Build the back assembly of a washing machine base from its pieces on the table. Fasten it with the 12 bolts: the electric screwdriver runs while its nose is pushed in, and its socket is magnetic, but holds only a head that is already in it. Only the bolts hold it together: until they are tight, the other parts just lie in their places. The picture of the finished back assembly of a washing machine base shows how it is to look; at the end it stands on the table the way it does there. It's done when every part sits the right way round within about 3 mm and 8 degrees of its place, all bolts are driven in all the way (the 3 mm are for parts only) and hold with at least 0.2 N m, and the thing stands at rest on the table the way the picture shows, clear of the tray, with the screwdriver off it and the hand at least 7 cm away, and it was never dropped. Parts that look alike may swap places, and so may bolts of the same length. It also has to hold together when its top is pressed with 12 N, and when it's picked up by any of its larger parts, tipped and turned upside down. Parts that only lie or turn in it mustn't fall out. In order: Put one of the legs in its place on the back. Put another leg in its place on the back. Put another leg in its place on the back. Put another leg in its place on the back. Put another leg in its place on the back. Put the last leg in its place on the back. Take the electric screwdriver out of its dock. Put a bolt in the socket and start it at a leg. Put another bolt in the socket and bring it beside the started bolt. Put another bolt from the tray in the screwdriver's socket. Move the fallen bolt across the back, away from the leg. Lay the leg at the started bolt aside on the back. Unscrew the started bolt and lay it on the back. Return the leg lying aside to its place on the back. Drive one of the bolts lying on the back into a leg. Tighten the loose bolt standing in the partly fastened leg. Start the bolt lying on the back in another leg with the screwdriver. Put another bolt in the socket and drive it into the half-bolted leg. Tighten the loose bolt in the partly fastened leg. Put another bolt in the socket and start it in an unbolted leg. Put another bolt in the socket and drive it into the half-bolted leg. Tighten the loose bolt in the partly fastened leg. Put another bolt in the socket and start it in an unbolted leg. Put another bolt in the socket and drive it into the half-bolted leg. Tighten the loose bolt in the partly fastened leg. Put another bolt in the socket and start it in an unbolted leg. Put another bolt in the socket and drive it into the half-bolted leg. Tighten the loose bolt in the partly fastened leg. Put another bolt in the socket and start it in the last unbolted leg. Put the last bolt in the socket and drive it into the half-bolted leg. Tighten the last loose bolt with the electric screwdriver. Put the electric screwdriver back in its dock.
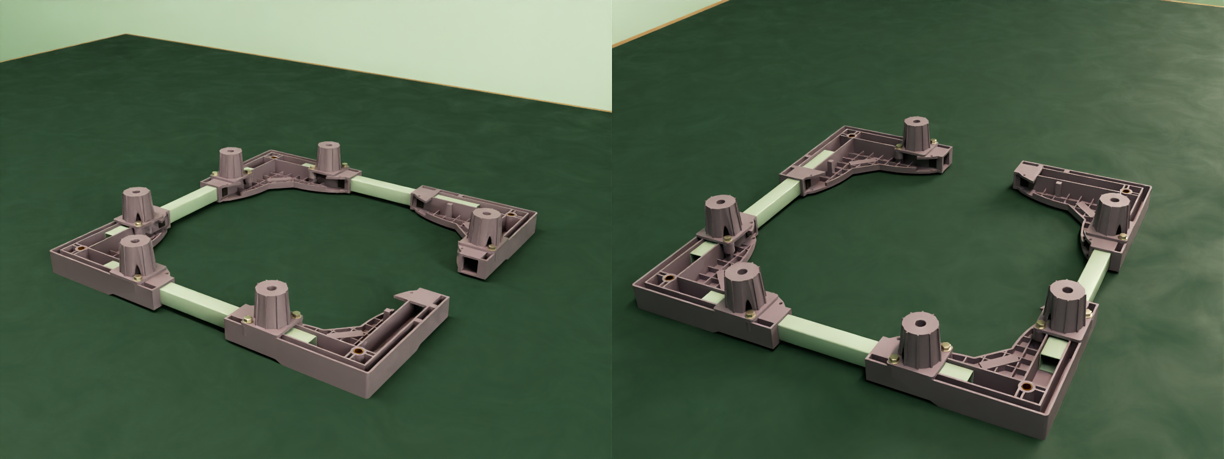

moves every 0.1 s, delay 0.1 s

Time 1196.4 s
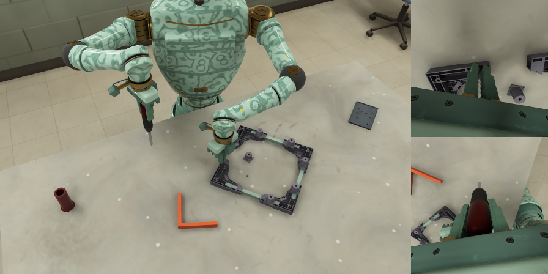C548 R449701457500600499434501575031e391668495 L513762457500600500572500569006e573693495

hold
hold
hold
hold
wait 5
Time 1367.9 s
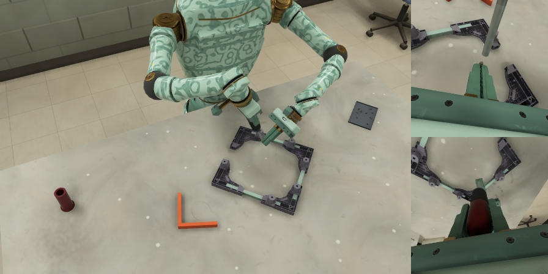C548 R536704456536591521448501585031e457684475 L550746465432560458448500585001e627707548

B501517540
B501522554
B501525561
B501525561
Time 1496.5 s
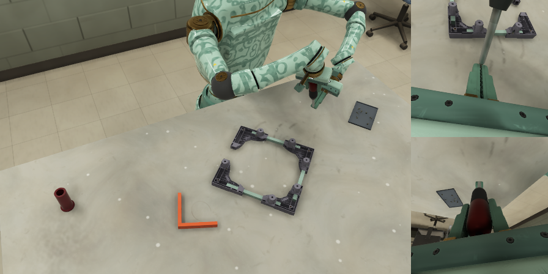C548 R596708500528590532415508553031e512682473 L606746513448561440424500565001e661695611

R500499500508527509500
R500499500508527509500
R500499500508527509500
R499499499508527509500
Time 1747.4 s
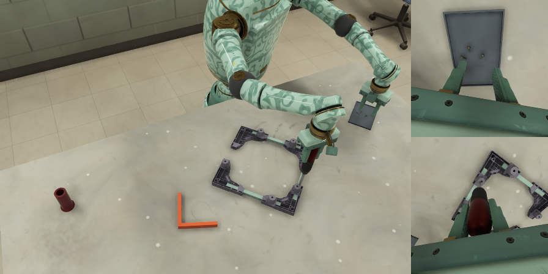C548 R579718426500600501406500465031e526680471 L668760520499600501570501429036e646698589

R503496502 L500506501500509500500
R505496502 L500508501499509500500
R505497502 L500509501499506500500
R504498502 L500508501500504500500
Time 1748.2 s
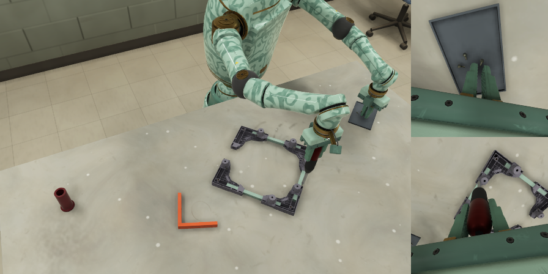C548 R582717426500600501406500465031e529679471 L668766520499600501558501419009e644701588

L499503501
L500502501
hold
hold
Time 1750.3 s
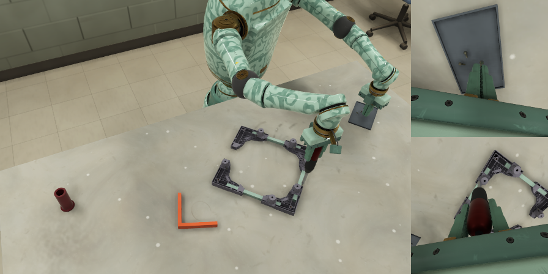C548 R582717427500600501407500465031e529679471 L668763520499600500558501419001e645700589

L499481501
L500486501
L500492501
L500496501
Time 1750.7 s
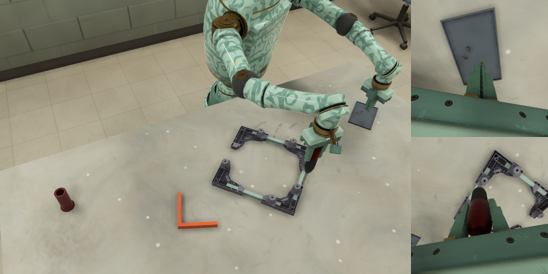C548 R582717427500600501406500465031e529679471 L668756520499600501558501419001e647697590

hold
hold
hold
hold
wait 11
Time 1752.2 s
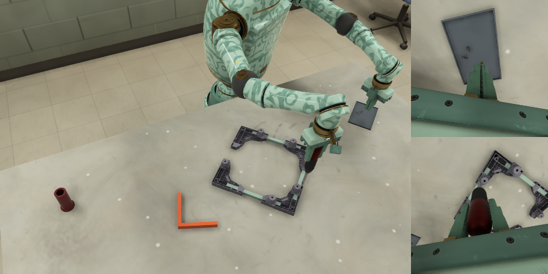C548 R582717427500600501406500465031e529679471 L668756520499600501558501419001e647697590

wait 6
R500500501
R500502501
R500503501
R499502501
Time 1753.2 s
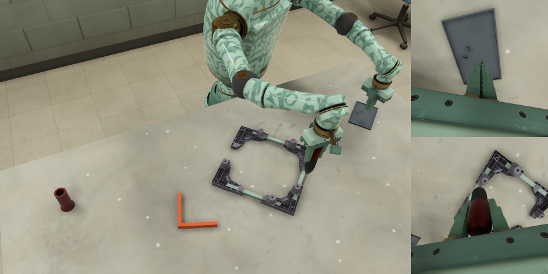C548 R582718427500600501406500465031e529680471 L668756520499600501558501419001e647697590

R499502501
R500503501
R500503501
R500503501
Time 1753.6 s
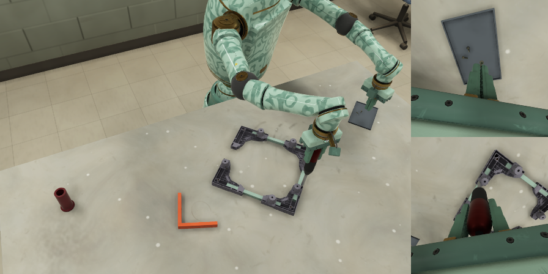C548 R582720427500600501406500465031e528681471 L668755520499600501558501419001e647697590

R499503501
R499503501
R499503500
R499503500
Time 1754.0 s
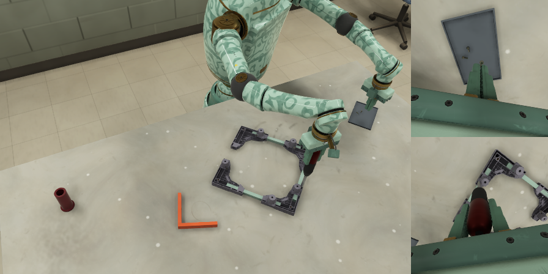C548 R582722427500600501407500465031e528682471 L668756520499600501558501419001e647697590

R499503501
R500502502
R500501501
hold
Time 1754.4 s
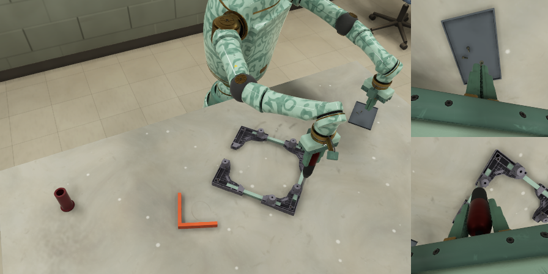C548 R582724427500600501406500465031e527683471 L668756520499600501558501419001e647697590

R499498501
hold
hold
hold
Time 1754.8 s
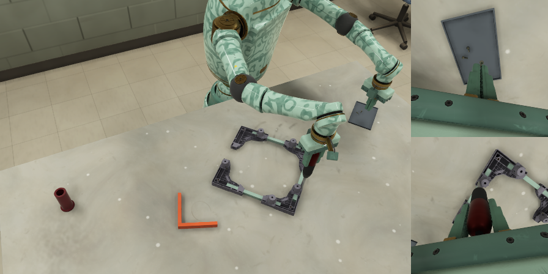C548 R582724427500600501407500464031e527683471 L668756520499600501558501419001e647697590

hold
hold
hold
hold
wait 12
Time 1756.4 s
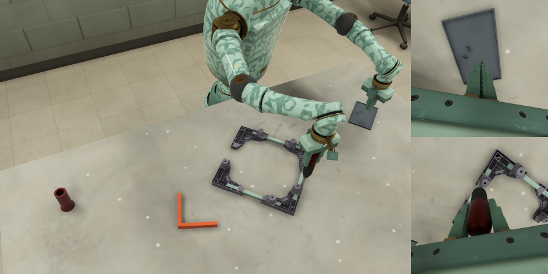C548 R582724427500600501407500465031e527683471 L668756520499600501558501419001e647697590

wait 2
R500497500
R500497501
hold
R499498502
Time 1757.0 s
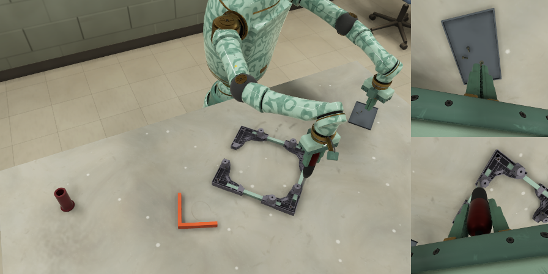C548 R582724427500600501406500465031e528683471 L668756520499600501558501419001e647697590

hold
R499499501
hold
hold
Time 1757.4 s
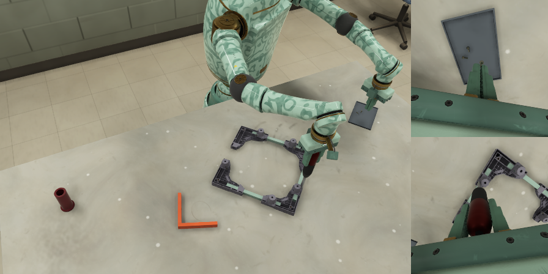C548 R582724427500600501407500464031e527683471 L668755520499600501558501419001e647697590

R500499500
hold
R500499501
hold
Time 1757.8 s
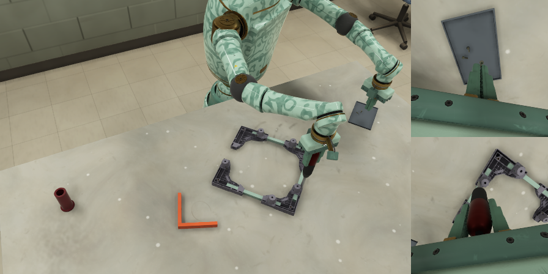C548 R582724427500600501406500465031e528683471 L668755520499600501558501419001e647697590

R499499501
R499499500
hold
hold
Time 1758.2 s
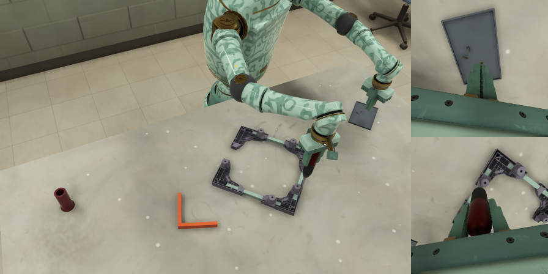C548 R582724427500600501406500465031e527683471 L668755521499600501558501419001e647697590

hold
hold
hold
hold
hold
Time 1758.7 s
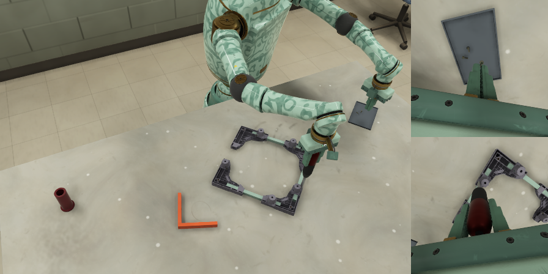C548 R582724427500600501406500465031e527683471 L668756520499600501558501419001e647697590

hold
hold
hold
hold
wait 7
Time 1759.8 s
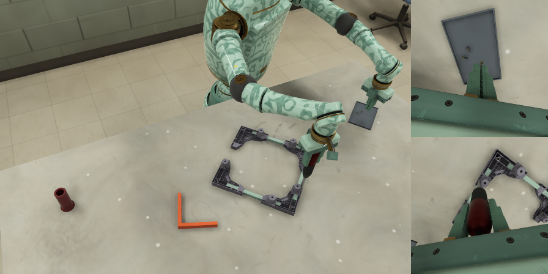C548 R582724427500600501406500465031e527683471 L668756520499600501558501419001e647697590

hold
hold
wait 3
R500497502
hold
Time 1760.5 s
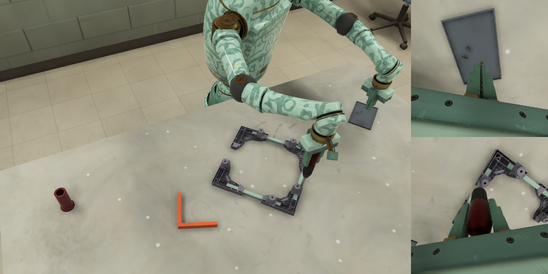C548 R582724427500600501407500465031e527683471 L668756520499600501558501419001e647697590

R499498501
R499498500
hold
R500498500
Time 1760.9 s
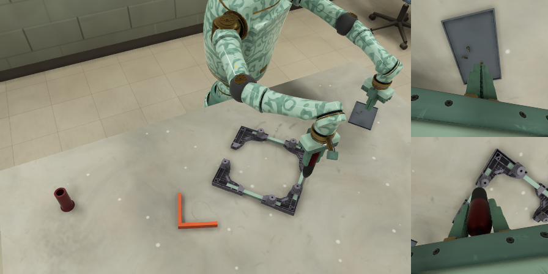C548 R582724427500600501406500465031e527683471 L668756520499600501558501419001e647697590

hold
R500499501
hold
hold
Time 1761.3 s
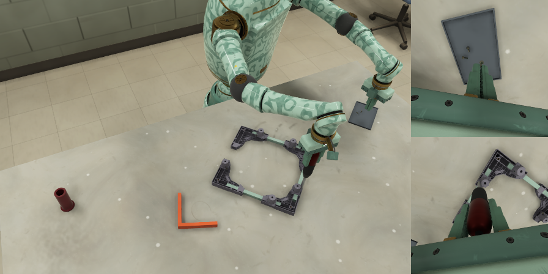C548 R582724427500600501406500465031e527683471 L668756520499600501558501419001e647697590

hold
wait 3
R499499501
hold
hold
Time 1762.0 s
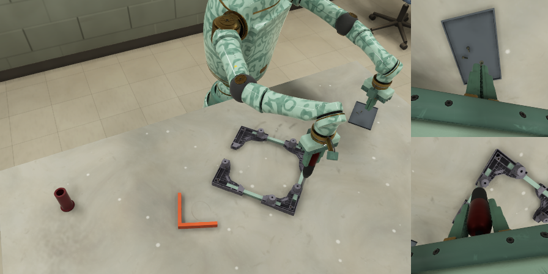C548 R582724427500600501407500465031e527683471 L668756520499600501558501419001e647697590

R500498501
hold
hold
hold
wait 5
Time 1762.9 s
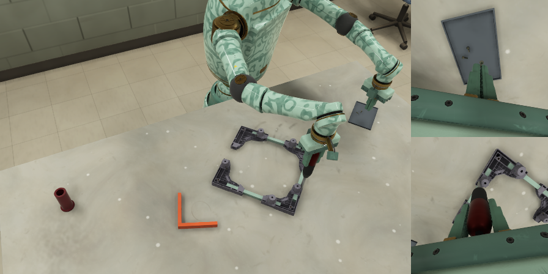C548 R582724427500600501407500465031e527683471 L668756520499600501558501419001e647697590

hold
hold
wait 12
R500498500
hold
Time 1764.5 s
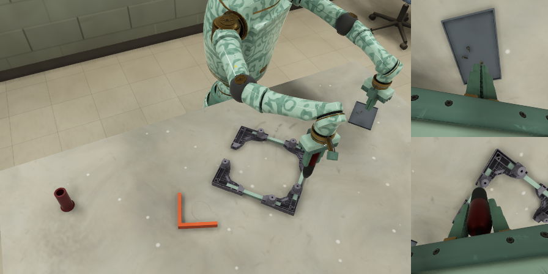C548 R582724427500600501406500465031e527683471 L668756520499600501558501419001e647697590

R500498499
R500498499
R500498499
R500498500
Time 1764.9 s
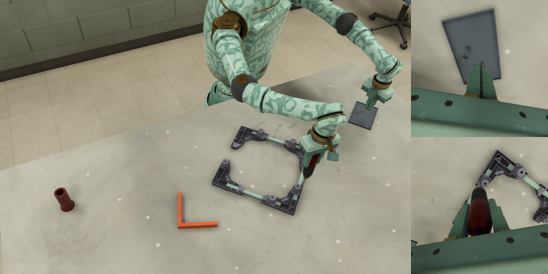C548 R582724426500600501407500464031e528683471 L668756520499600501558501419001e647697590

hold
hold
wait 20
R499498502
R499499502
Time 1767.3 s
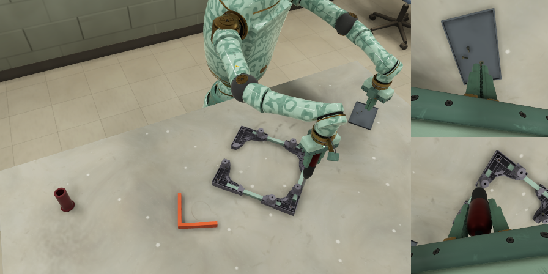C548 R582724426500600501407500465031e528683471 L668756520499600501558501419001e647697590

R499499500
hold
R501499500
hold
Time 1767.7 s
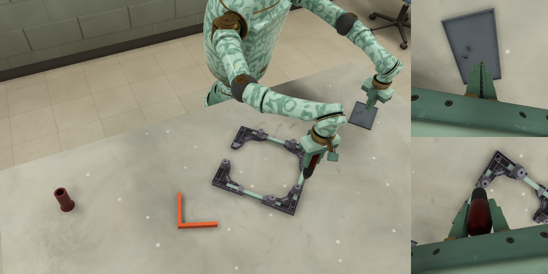C548 R582725426500600501407500465031e528683471 L668756520499600501558501419001e647697590

R500499502
R499499502
hold
R499499501
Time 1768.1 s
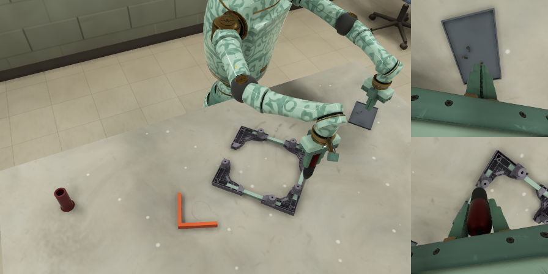C548 R582725426500600501406500465031e528684471 L668755520499600501558501419001e647697590

R499499500
hold
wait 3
R500499500
R500498499
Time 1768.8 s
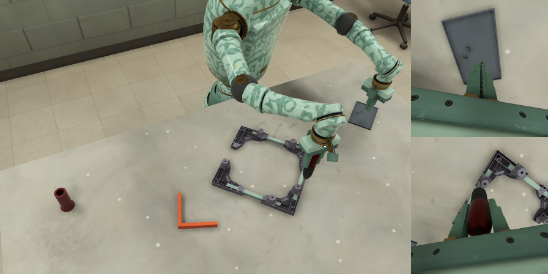C548 R582725426500600501407500465031e528684471 L668756521499600501558501419001e647697590

R500499500
hold
R500498502
hold
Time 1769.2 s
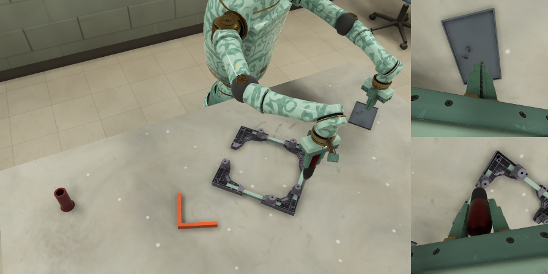C548 R582725426500600501407500465031e529684471 L668756520499600501558501419001e647697590

R499499501
hold
hold
R500499500500499500500
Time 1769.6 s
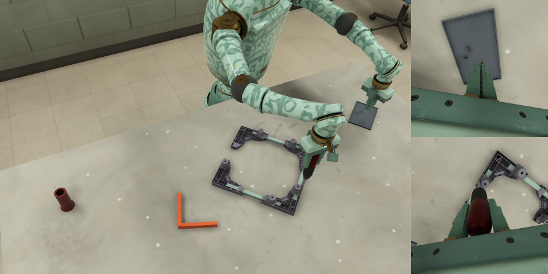C548 R582725426500600501406500465031e528684471 L668755520499600501558501419001e647697590

hold
R500499501
hold
hold
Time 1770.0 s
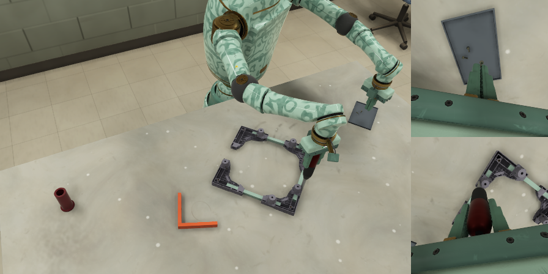C548 R582725426500600501407500464031e528684471 L668756520499600501558501419001e647697590

hold
hold
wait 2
Re506516502
hold
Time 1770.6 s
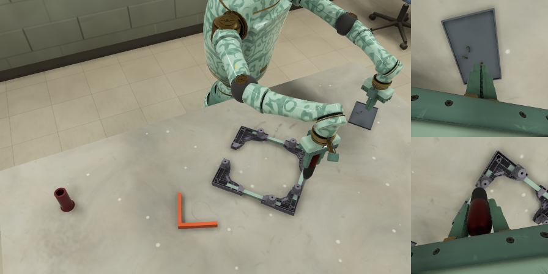C548 R582725426500600501407500464031e528684471 L668755520499600501558501419001e647697590

R499499500
hold
hold
hold
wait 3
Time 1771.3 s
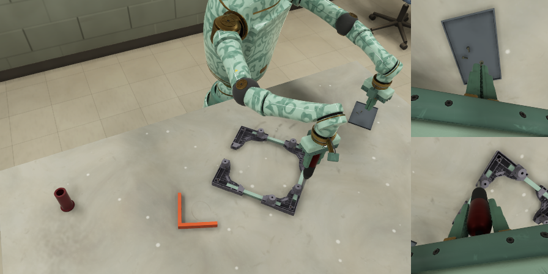C548 R582725426500600501407500464031e530688472 L668755520499600501558501419001e647697590

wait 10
R499498501
R500497501
R500498501
R499499502
hold
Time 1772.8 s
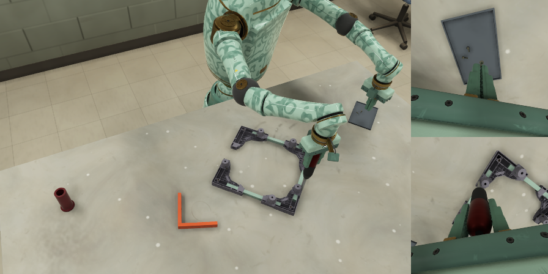C548 R582725426500600501407500464031e530688472 L668756520499600501558501419001e647697590

R498499500
hold
R500499500
hold
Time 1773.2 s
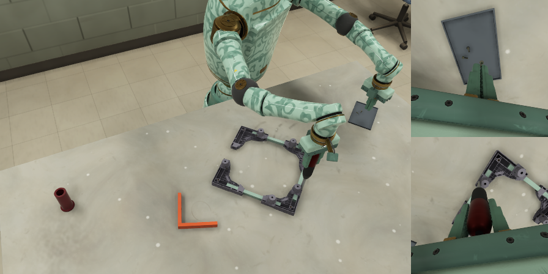C548 R582725426500600501407500464031e529688472 L668755521499600501558501419001e647697590

hold
R500499501
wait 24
R499498500
hold
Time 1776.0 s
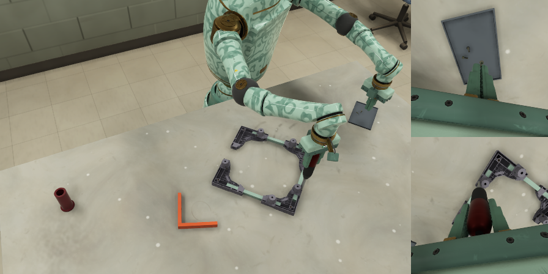C548 R582725426500600501407500464031e530688472 L668755520499600501558501419001e647697590

R500498500
R501498500
R501498501
R500498502
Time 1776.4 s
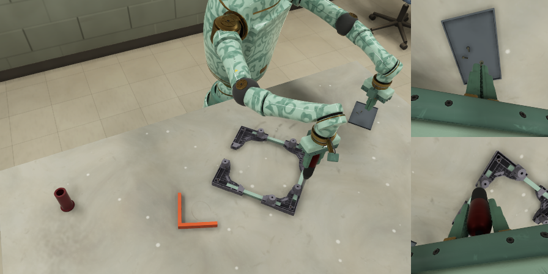C548 R582725426500600501407500464031e530688472 L668755520499600501558501419001e647697590

R499499502
R498499502
R498499501
R499499499
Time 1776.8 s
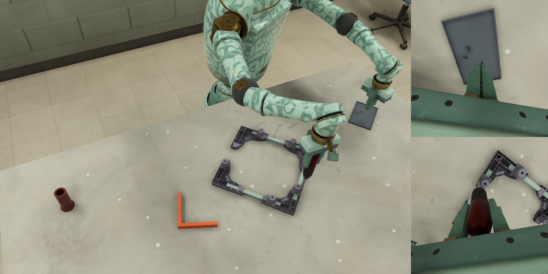C548 R582725426500600501407500464031e529688472 L668755520499600501558501419001e647697590

hold
R501499500
hold
R500499502
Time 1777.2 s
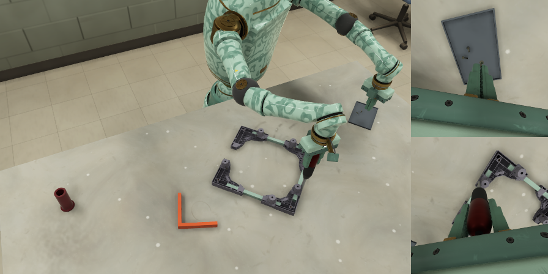C548 R582725426500600501407500464031e530688472 L668756520499600501558501419001e647697590

hold
hold
R499499501
hold
hold
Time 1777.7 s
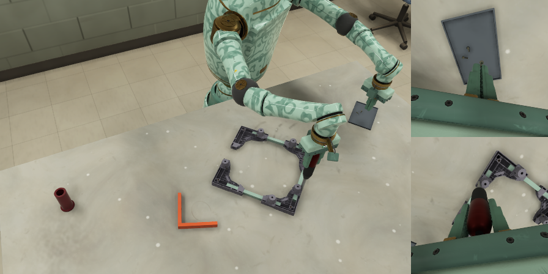C548 R582725426500600500407500464031e529688472 L668756520499600501558501419001e647697590

hold
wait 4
Re504505502
hold
R500499501
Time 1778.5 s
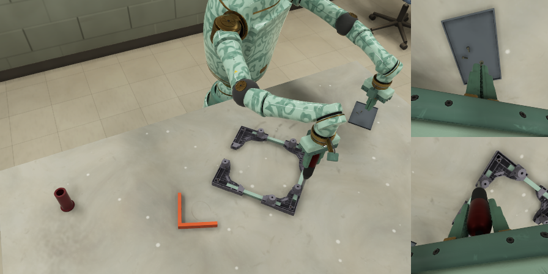C548 R582725426500600500407500464031e530689472 L668755520499600501558501419001e647697590

hold
hold
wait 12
R499500500
R499501500
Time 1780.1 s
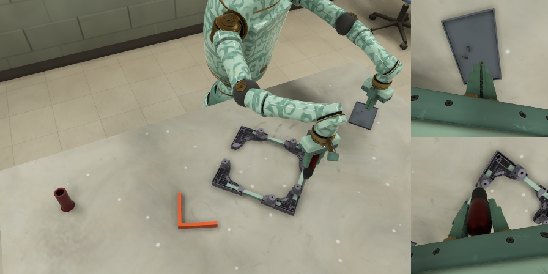C548 R582725426500600500407500464031e530689472 L668755520499600501558501419001e647697590

R499502501
R500503501
R500503501
R500503501
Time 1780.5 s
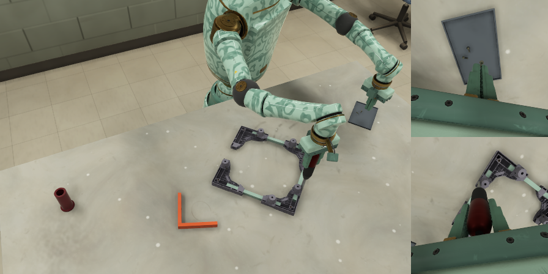C548 R582726426500600500407500464031e530690472 L668755521499600501558501419001e647697590

hold
hold
hold
hold
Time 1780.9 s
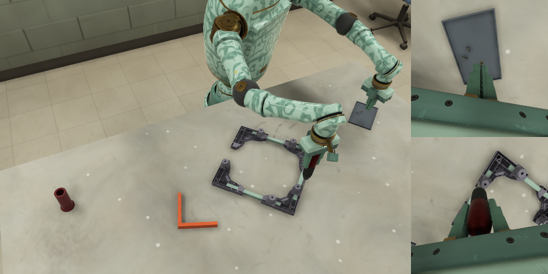C548 R582726426500600500407500464031e530690472 L668755521499600501558501419001e647697590

hold
hold
hold
hold
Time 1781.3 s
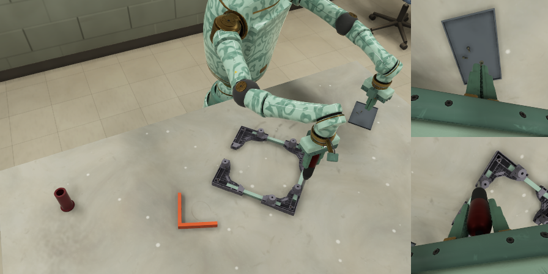C548 R582726426500600500407500464031e530690472 L668755521499600501558501419001e647697590

hold
hold
hold
hold
